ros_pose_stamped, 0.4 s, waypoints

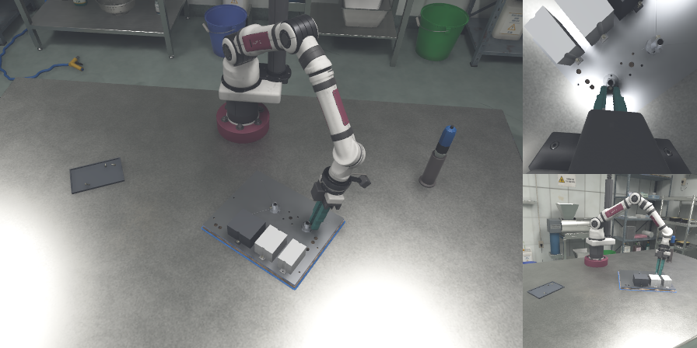R 383 238 35, 11 -22 -97, -96 -26 -5, 11. Camera 1034 167 965, -65 -7 -76, -10 99 0
pose: {position: {x: 0.3835, y: 0.2383, z: 0.0346}, orientation: {x: 0.786, y: -0.605, z: 0.113, w: 0.052}}
gripper: {position: 0.0112}

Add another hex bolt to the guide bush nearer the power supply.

pose: {position: {x: 0.3814, y: 0.2398, z: 0.0502}, orientation: {x: 0.788, y: -0.603, z: 0.113, w: 0.055}}
